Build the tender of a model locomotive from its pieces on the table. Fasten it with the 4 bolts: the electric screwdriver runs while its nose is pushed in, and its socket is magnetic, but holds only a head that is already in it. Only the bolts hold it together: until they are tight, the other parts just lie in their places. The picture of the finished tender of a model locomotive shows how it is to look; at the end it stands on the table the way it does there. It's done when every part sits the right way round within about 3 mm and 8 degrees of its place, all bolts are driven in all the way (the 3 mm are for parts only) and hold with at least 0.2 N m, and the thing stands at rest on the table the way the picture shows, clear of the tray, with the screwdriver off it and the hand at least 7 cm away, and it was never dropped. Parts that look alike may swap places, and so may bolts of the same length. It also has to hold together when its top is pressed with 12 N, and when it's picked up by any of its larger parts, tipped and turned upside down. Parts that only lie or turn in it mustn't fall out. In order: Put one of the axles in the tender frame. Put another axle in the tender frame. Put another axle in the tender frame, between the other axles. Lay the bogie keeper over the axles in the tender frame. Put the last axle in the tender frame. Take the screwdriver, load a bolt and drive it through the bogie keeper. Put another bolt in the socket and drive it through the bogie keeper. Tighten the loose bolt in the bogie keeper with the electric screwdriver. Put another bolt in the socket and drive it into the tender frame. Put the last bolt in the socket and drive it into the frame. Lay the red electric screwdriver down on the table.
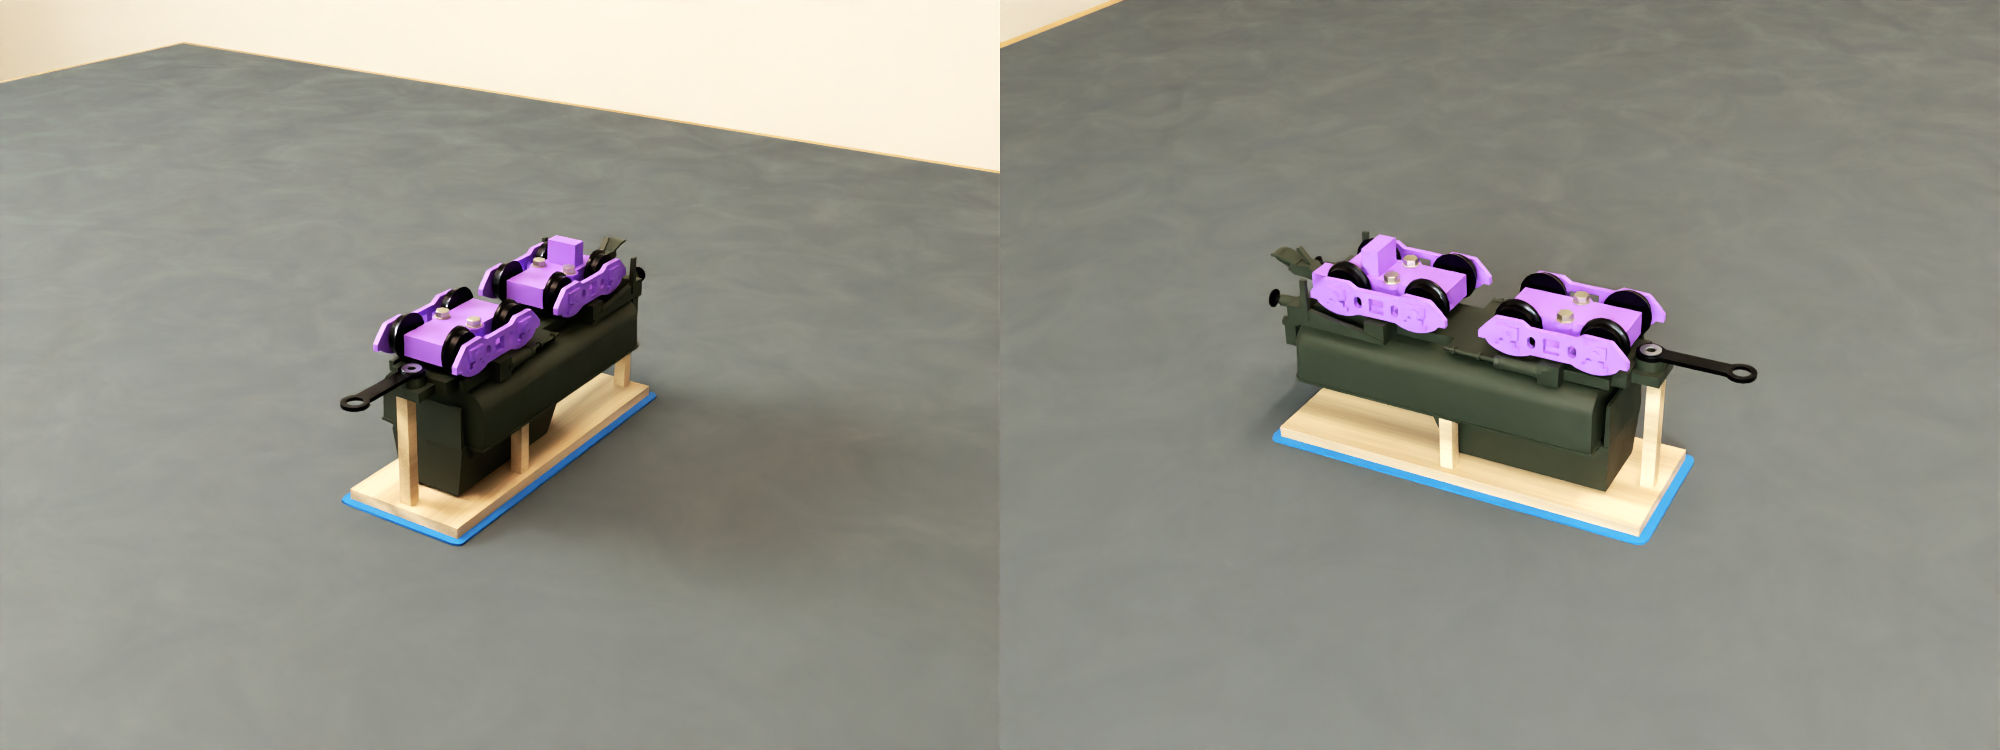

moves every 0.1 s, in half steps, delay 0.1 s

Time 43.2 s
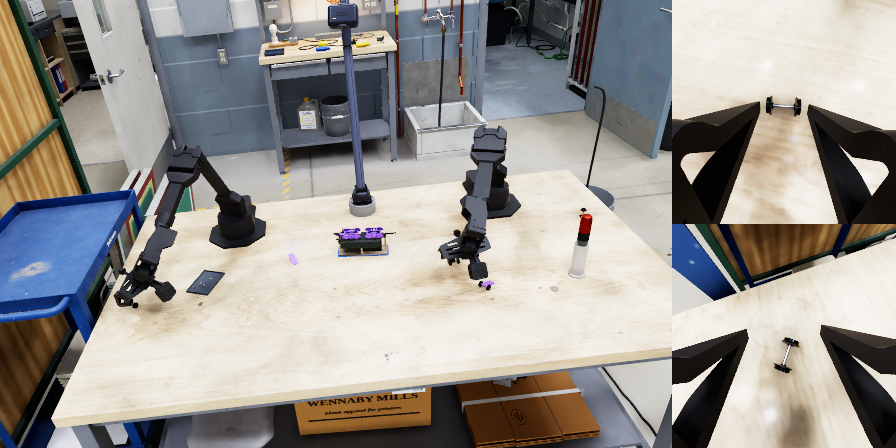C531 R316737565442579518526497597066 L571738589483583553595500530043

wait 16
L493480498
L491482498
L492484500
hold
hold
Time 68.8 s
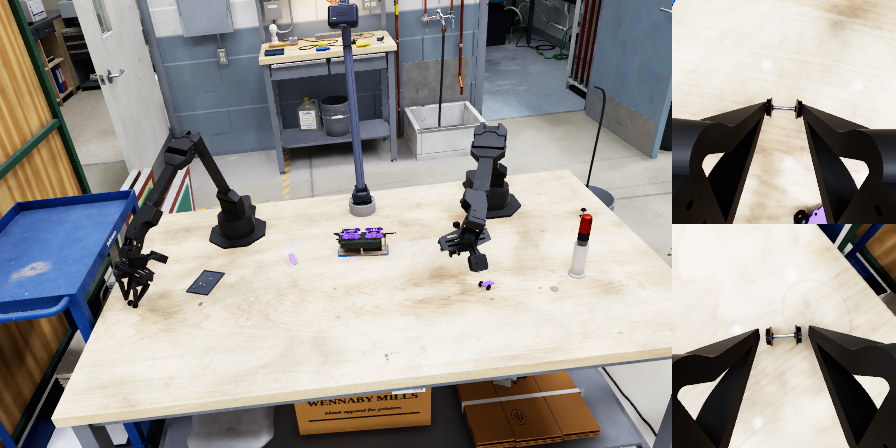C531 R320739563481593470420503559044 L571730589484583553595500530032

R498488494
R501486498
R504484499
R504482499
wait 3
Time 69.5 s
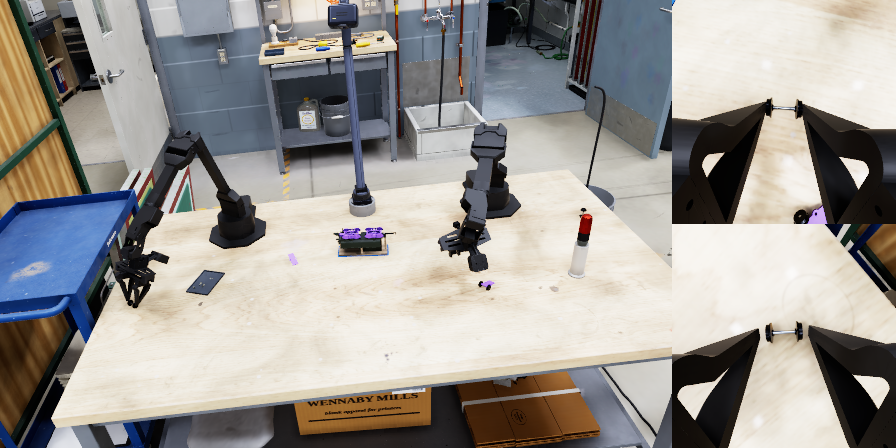C531 R321740564482594470420503559044 L571730589484583553595500530032

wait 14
R496476495
R494478493495500504494
hold
R492478494497500503494
R492478494497500503494
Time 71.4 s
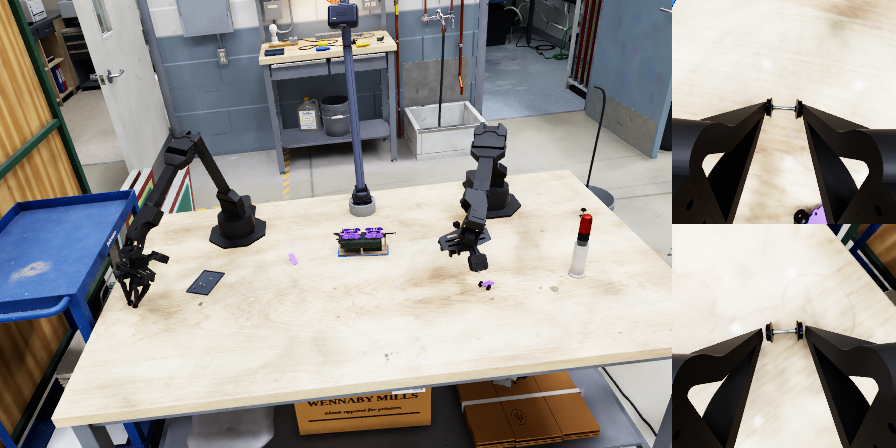C531 R321740564482594470420503559038 L571729589484583553595500530032

R492478494497500503494
R492478492495500504494
hold
R492478492495500504494
hold
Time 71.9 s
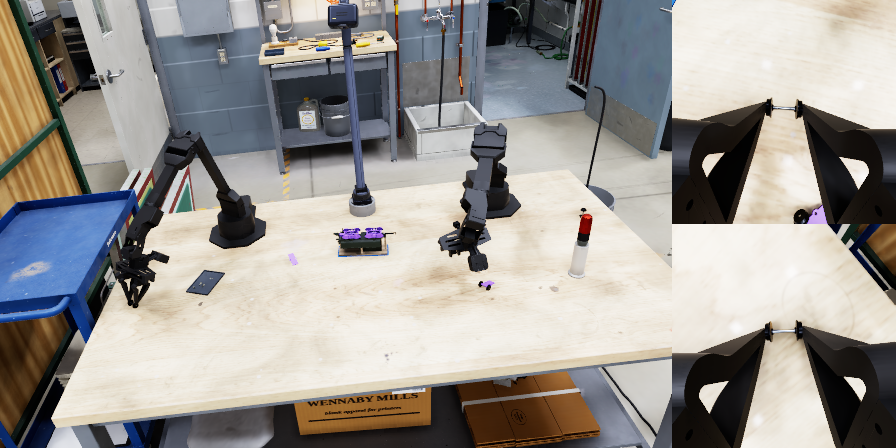C531 R321740564482594471420503559032 L571729589483583553595500530032

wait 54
R493470491
R492454488491500505500
R494436485
R495418481490498507500
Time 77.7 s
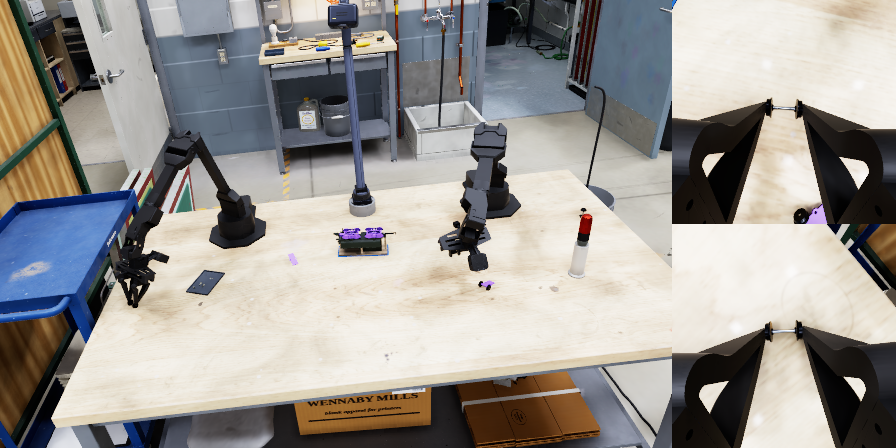C531 R321740564482594471420503559032 L571729588483583553595500530032

R504406476490494507500
R522404467490488507500
R546412456491480507500
R572422444493474506500
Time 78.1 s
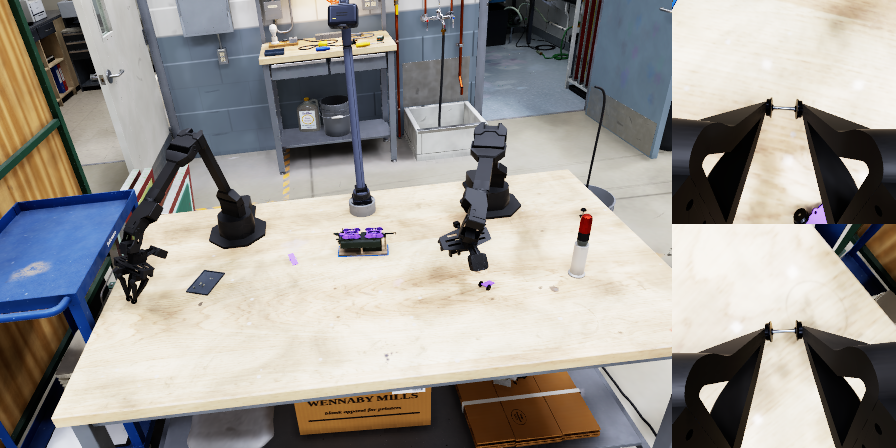C531 R322734563483594471418503558032 L571729588483583553595500530032

R595436438497468505500
R609454438499462502500
R620466439501458502500
R629474443502458501500
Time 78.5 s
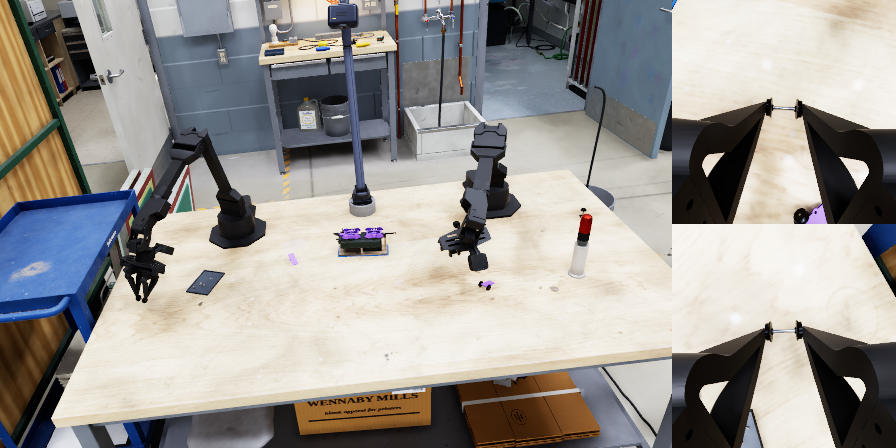C531 R335730556488595471411502545032 L571729588483583553595500530032

R635476447504458501500
R638478453504458501500
R641478460504456501500
R641478469504456501500
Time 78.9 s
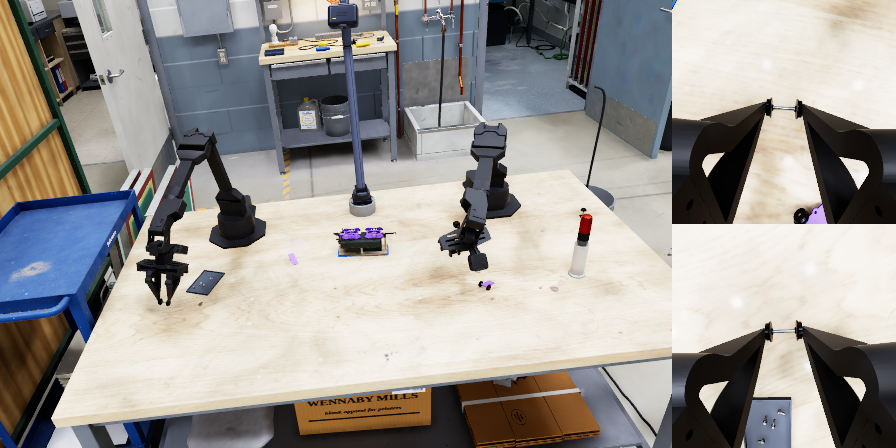C531 R356728549495596472403502524032 L571729588483583553595500530032

R643476476504456501500
R643474483504458501500
R642474489504458501500
R642476495505458503500
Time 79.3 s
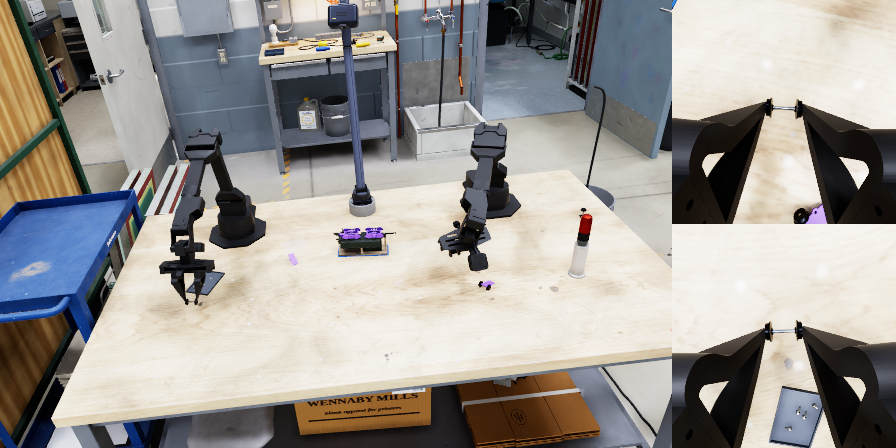C531 R377726546500597475400501502032 L571729588483583553595500530032

R640478504505456503500
R640478510505456503500
R640478517502456501500
R639478523502456501500
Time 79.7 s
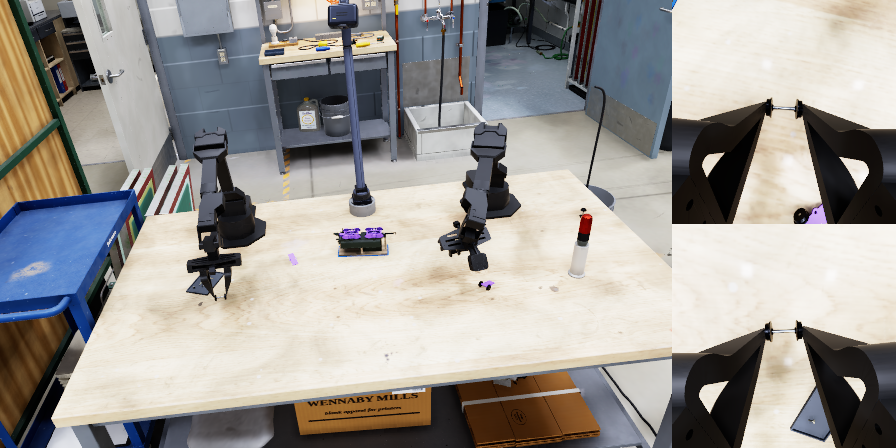C531 R398724547505598480402500479032 L571729588483583553595500530032

R639478527502456501500
R638478534505456503500
R634478541505456503500
R631476550505456503500
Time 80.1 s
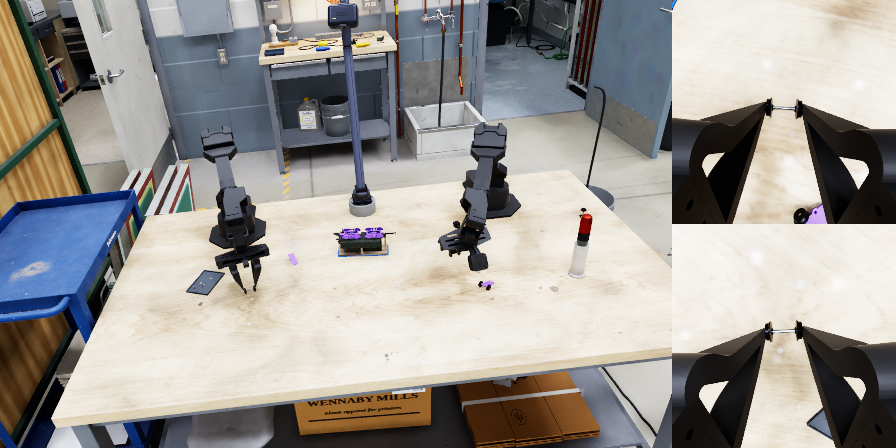C531 R421722553508599486411500455032 L571729588483583553595500530032

R626474558503456503500
R626474564502456501500
R623474569502456501500
R621470574502456501500
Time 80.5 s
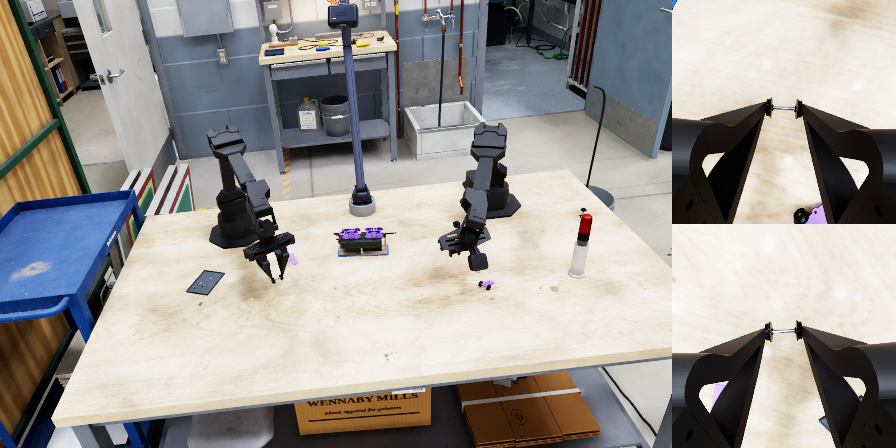C531 R438721561508599490421500438032 L571729588483583553595500530032

R616468581503456503500
R612468589503456503500
R608468594503456503500
R602470598503456503500
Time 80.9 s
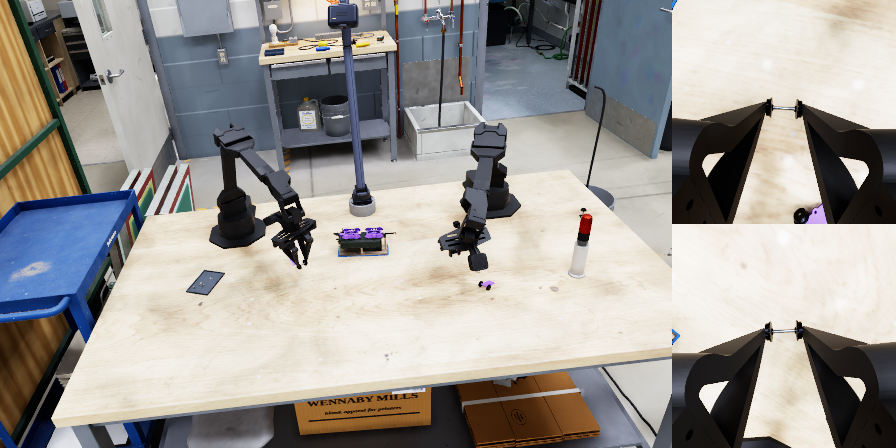C531 R457717576507600496440501420032 L571729588483583553595500530032

R597470601503456503500
R592474605503454503500
R587476610503454503500
R582476614503454503500
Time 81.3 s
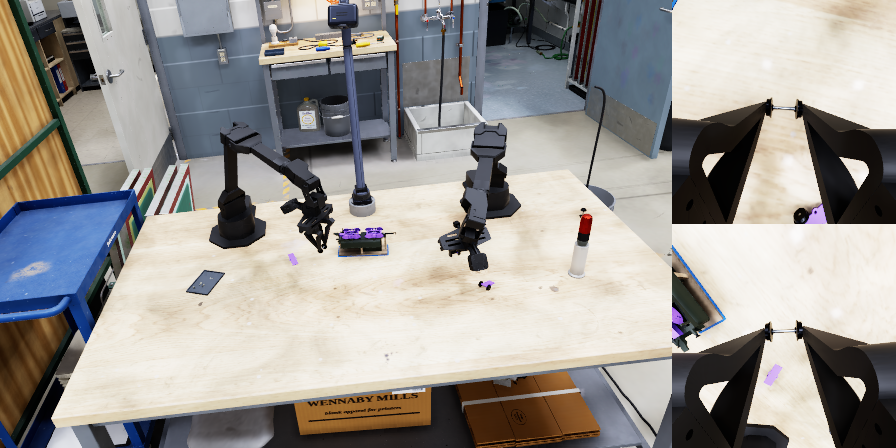C531 R469715590505600500457502410032 L571729588483583553595500530032

R574476614503456503500
R564480611503458503500
R554486601503462503500
R543496586502470501500
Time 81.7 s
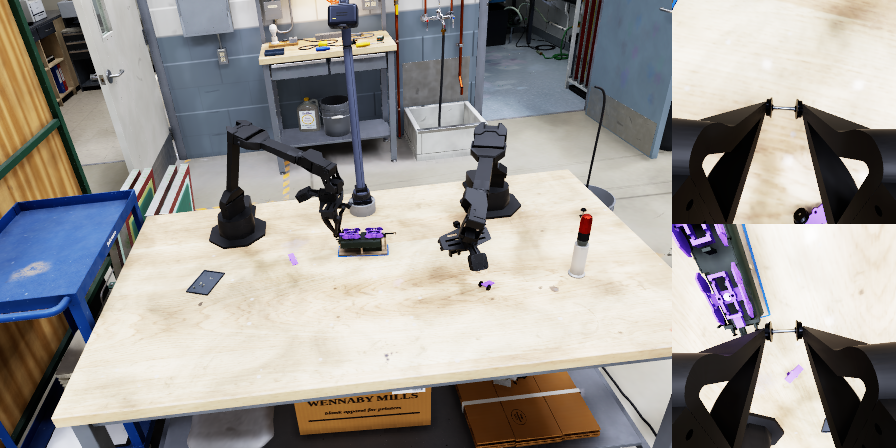C531 R480713607502600503479503402032 L571729588483583553595500530032

R531504564501478502500
R520506540500486500500
R512506521
R507504509
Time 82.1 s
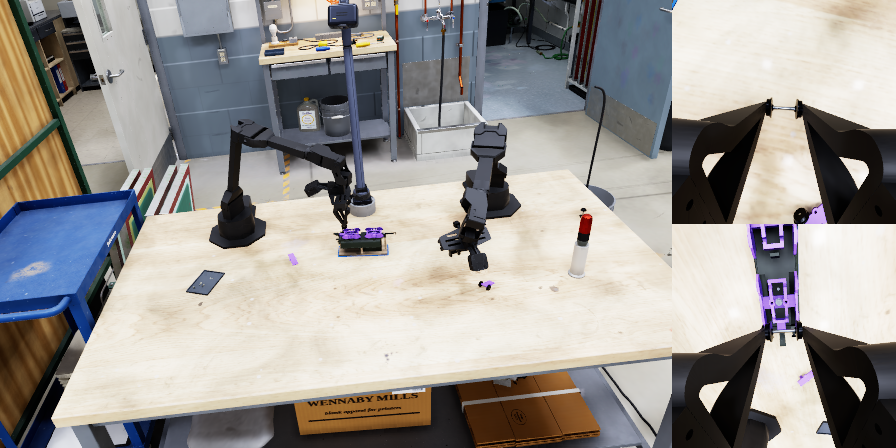C531 R485714619500600504493504400032 L571729588483583553595500530032

R503502503
hold
hold
hold
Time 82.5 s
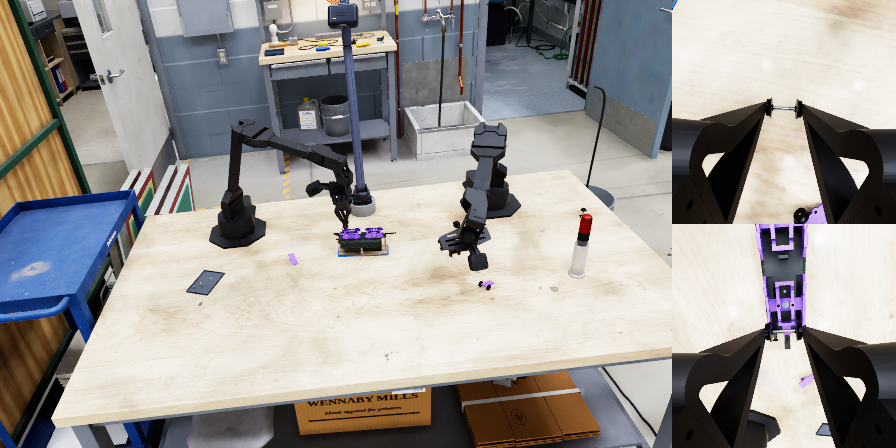C531 R485714620499600504494504400032 L571729588483583553595500530032

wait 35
R501500498
R501506496499500498500
R501512496
R500516494499502498500
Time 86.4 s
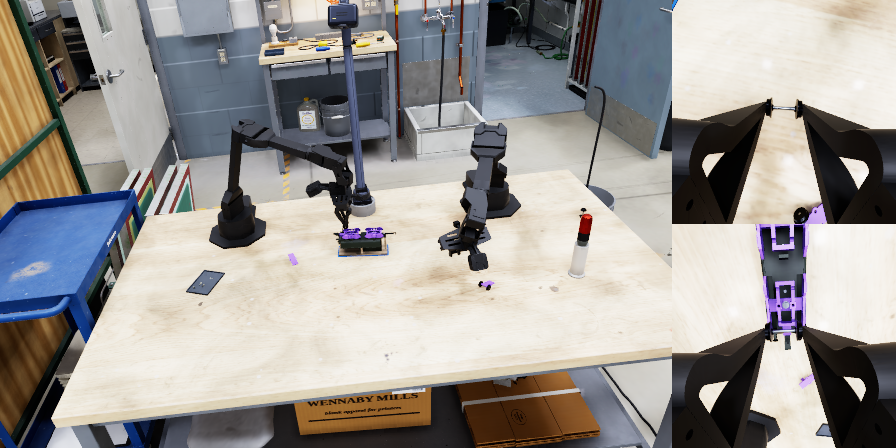C531 R485715620499600504494504400032 L571729588483583553595500530032

R500518494
R500518494
R500518494
R501514496
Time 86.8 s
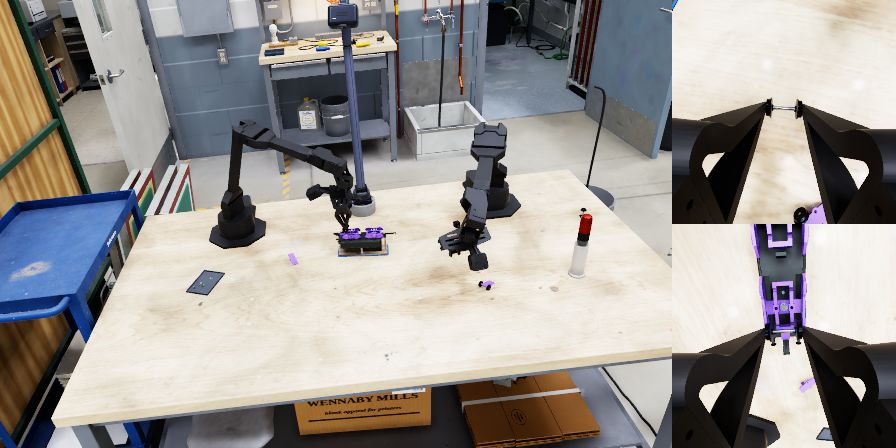C531 R485718619500600504494504400032 L571729588483583553595500530032

hold
hold
hold
hold
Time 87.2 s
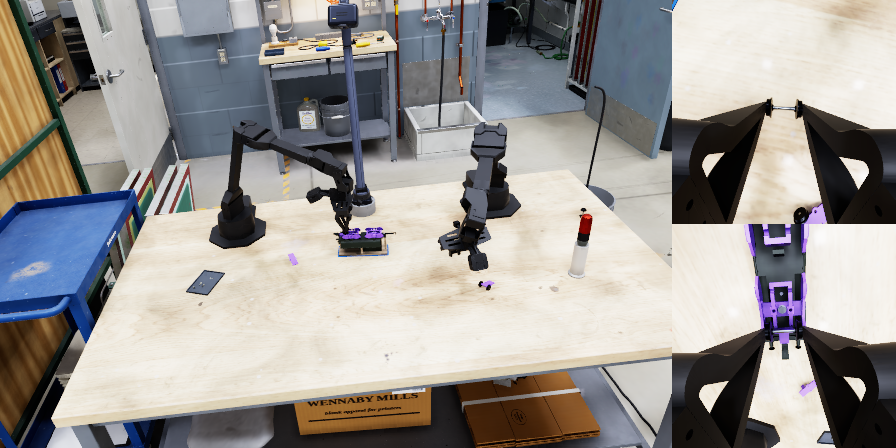C531 R485720619500600504493504400032 L571729588483583553595500530032

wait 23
R501498498499500496500
hold
hold
hold
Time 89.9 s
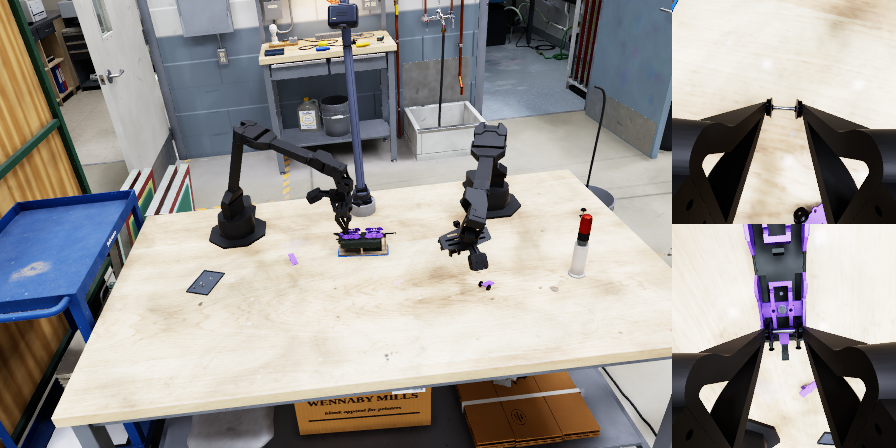C531 R485721619500600504493504400032 L571729588483583553595500530032

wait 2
R502494499499500498500
R502496501
R502498501
R503502503
R503504503
R502506501
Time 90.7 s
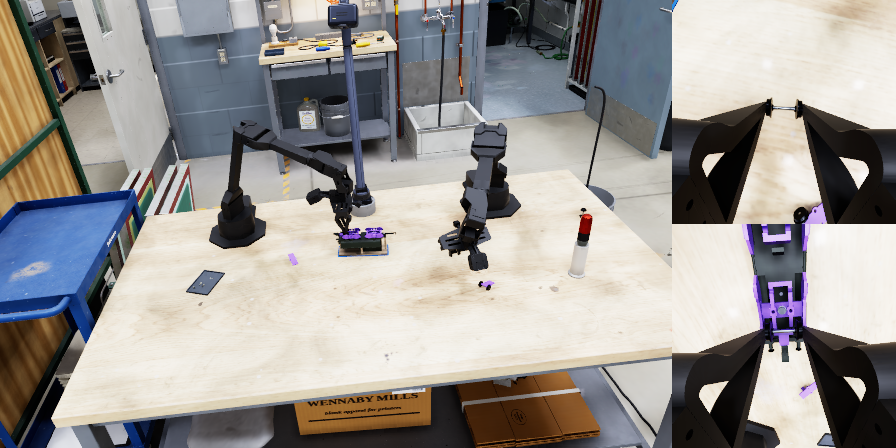C531 R485721619500600504493504400032 L571729588483583553595500530032

R502506501
R501506502
R501506502
hold
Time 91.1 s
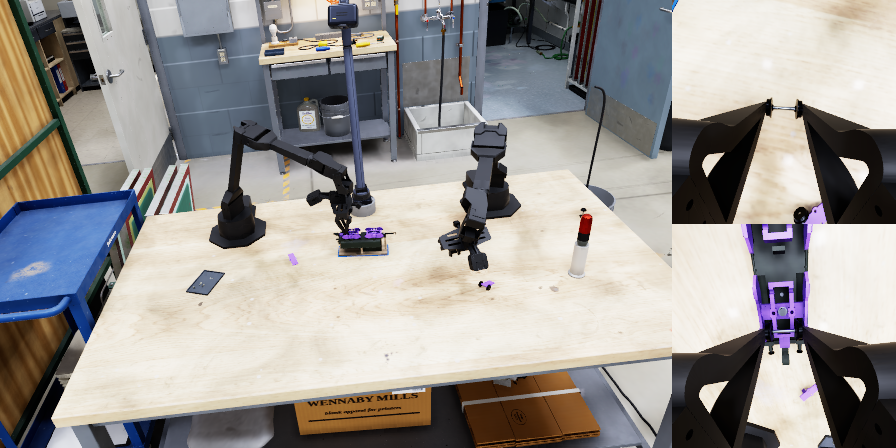C531 R485722619500600504493504400032 L571729588483583553595500530032

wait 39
R502500501499500498500
R502492501499500496500
R504482499498500494500
R506474498498500492500 L496474495
R506470498498500492514
R506468498498500492508
hold
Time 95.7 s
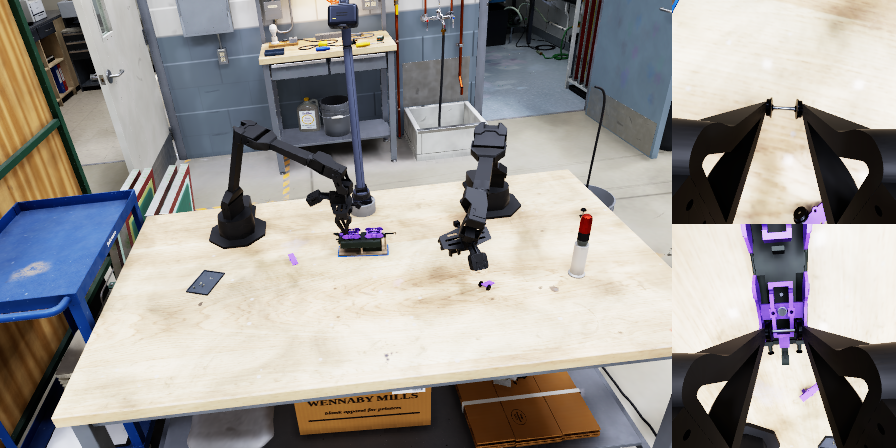C531 R485722619500600504493504400038 L571729588483583553595500530032

hold
hold
hold
hold
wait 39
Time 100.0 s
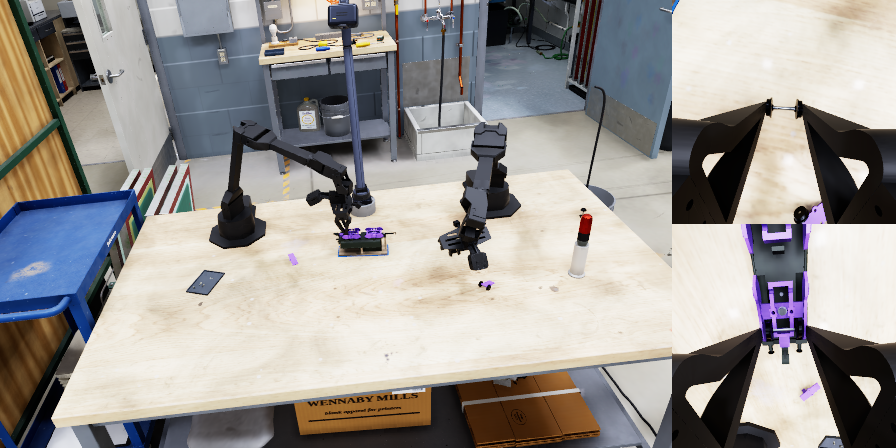C531 R485722619501600504493504400040 L571729588483583553595500530032

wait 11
L496474495
R505460496495500491500 L498462492
R505448495 L497446490490500503500
R502436493 L495432491488500503500
R500422492495502489500 L492420492487504506500
R485418485495504489500 L480408495482516509500
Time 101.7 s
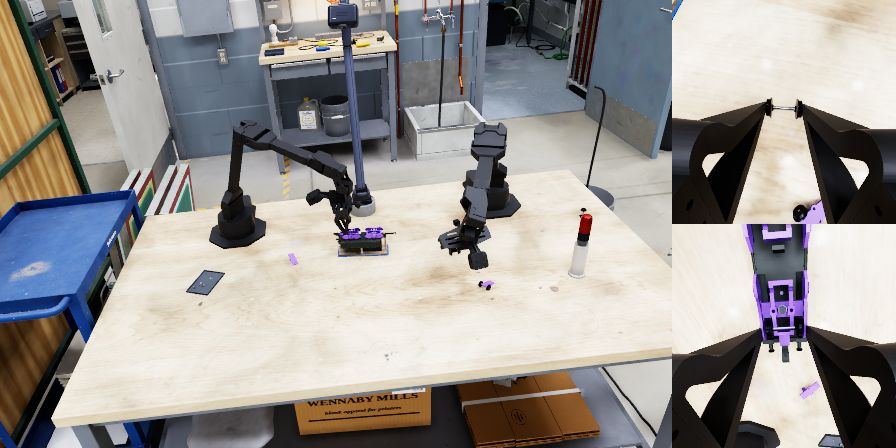C531 R485721619500600504493504400040 L571727588484583553595500530032

R469418480495508491500 L463402500477528513500
R446422470496514493500 L439402505469548517500
R425426463496518495500 L417408509464562520500
R405434456496524495500 L396422515461576523500
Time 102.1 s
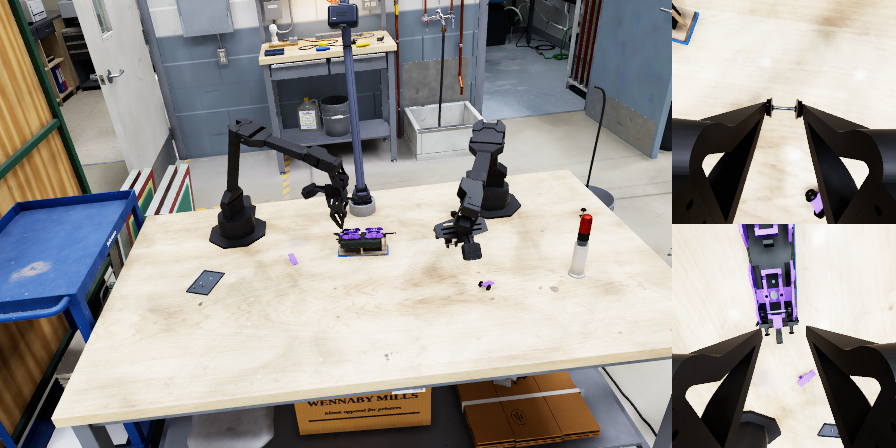C531 R480713616501600504489504401040 L566719589488586550599506514032

R389440454496528495500 L383438520461584525500
R380446457496530495500 L377452528461588525500
R373450463496532495500 L375466535465590524500
R369454470496532495500 L377472541467590522500
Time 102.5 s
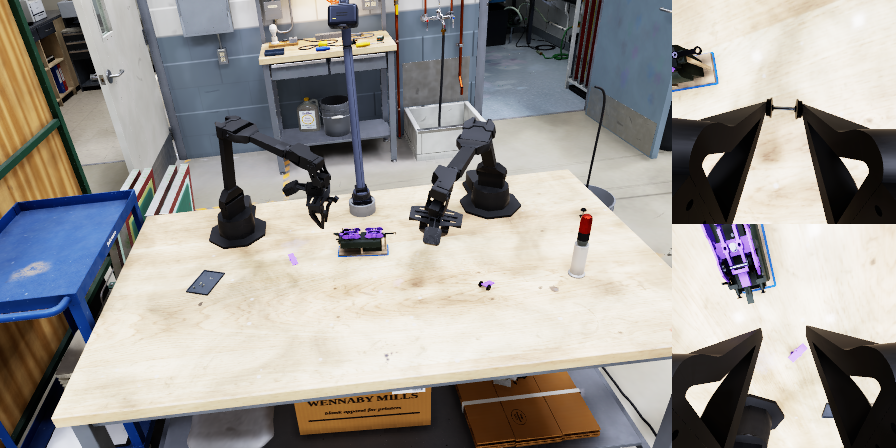C531 R466709610500600504477504403040 L551714591496592540595516474032

R371460478496532495500 L380474546469588521500
R380466488496530495500 L380476555471588521500
R393472495496526495500 L382476560471586521500
R415476501495520497500 L382478567471586521500
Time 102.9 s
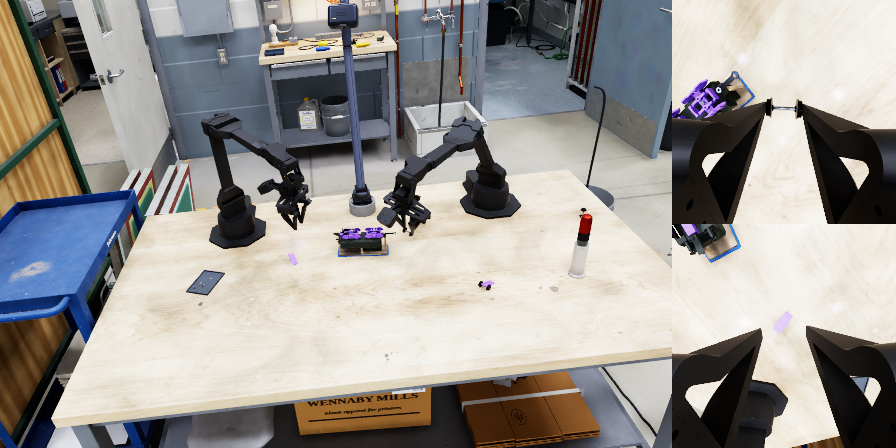C531 R445705605501600505459505409040 L531711599502597524565517426032

R438480503495516497500 L385480570472584520500
R464484504497510497500 L394490574474580518500
R480488504498506499500 L407500574477572515500
R490490503 L423506565482558511500
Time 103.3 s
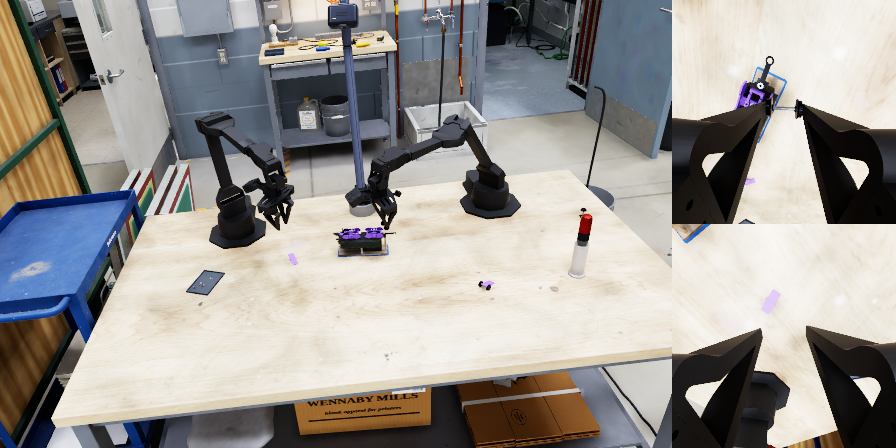C531 R436705605501600504452504412040 L517710609501599512530511405032

L442510552486546508500
L462510534491530505500
L478508519
L490504507497508503500
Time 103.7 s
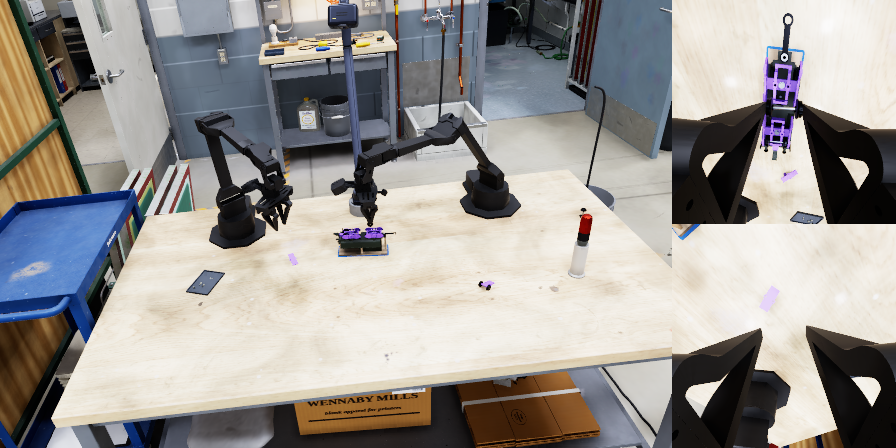C531 R435705605501600505452505413040 L507712617499600504502504400032

hold
hold
hold
hold
